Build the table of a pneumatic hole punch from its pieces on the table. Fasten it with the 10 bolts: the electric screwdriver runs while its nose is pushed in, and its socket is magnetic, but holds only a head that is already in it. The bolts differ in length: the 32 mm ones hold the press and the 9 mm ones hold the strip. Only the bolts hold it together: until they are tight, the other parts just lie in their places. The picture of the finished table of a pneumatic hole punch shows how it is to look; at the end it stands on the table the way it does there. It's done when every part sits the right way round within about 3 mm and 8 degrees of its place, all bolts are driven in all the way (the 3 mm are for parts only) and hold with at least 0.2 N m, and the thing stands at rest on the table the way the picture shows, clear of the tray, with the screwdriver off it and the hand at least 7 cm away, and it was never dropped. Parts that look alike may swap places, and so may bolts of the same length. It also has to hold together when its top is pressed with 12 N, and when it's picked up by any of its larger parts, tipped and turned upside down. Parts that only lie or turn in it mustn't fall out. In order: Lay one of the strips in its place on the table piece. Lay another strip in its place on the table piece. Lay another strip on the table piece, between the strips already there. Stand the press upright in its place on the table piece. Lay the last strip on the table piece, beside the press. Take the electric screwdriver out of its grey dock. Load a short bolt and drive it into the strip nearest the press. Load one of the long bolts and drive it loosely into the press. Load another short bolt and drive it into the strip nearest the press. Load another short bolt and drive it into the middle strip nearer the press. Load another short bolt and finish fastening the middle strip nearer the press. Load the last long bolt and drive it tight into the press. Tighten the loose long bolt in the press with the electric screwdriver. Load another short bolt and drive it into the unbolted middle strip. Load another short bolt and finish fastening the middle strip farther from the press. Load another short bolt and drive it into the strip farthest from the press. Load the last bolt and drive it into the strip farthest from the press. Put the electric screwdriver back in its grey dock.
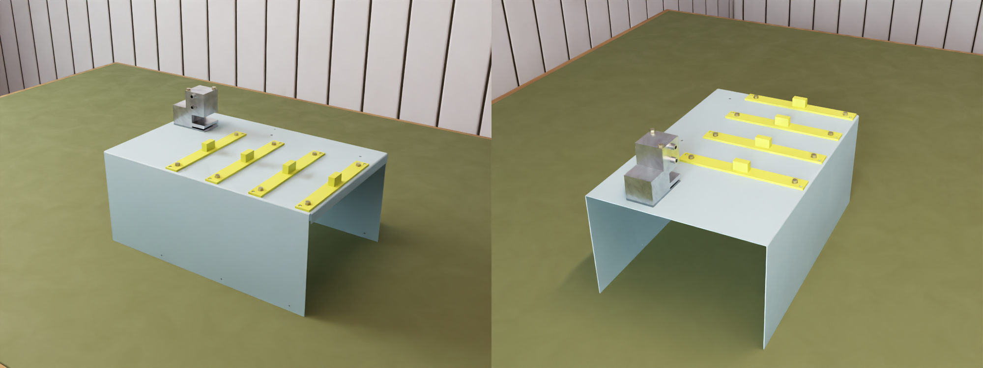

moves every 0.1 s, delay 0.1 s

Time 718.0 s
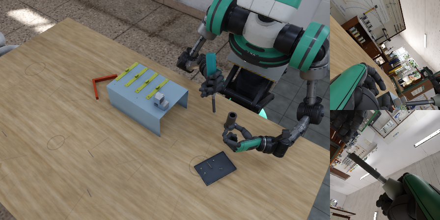C551 R532674410438484423578477442000t516551620i524546624m505537619r490539573l478537570e527739525 L555706394429485569569501572002t518466606i518440608m507457574r490460566l479461559e664740437

R465510536520504500500 L487519483478503480500
R464509536520503501500 L487519483477503480500
R466506532518502501500e469468537 L489516485479502482500
R468505528516501501500 L490514488482502483500
R471505526516499500500 L489516487481502482500
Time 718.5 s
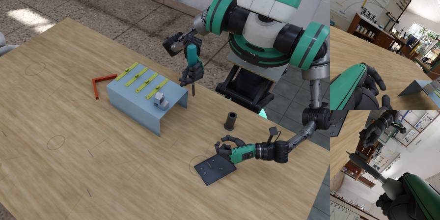C551 R515680429434507425575498434000t516551620i524546624m505537619r490539572l478538570e509725544 L549717387436532569574504567002t518466606i518440608m507457574r490460566l479461559e661729422

R472506527516497501500 L488519486479502481500
R471506529517494501500e487463538 L488517487480502482500
R471506529518491502500 L489515490482502484500
R472505527517488503500 L488516489481502483500
R474505523515485503500 L486519487478503481500
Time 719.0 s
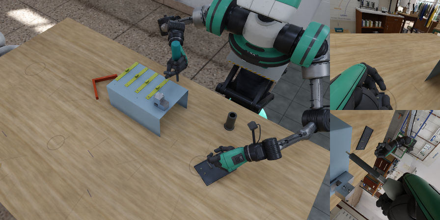C551 R501684443440526425580519443000t516551620i524546624m505537619r490539572l478538570e502707563 L544728380454571554578503563002t518466606i518440608m507457574r490460566l479461559e654720412

R477505519512481504500 L485521486477503480500
R481504516510479504500 L485521487478503481500
R485506512508479505500 L489516490482502485500
R489510508506480505500 L493510493487501489500
R493515504504486503500 L497505496493500494500
